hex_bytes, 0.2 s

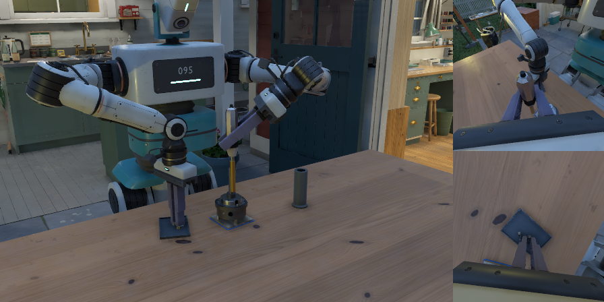R -140 525 1053, 0 100 0, -68 1 73, 10. L -8 297 1016, -76 64 -3, -4 0 100, 30. Base. Camera 540, 0 30 95, 100 1 0

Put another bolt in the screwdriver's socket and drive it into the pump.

8007FF813800800800F1D800800800800800800FF0800800800
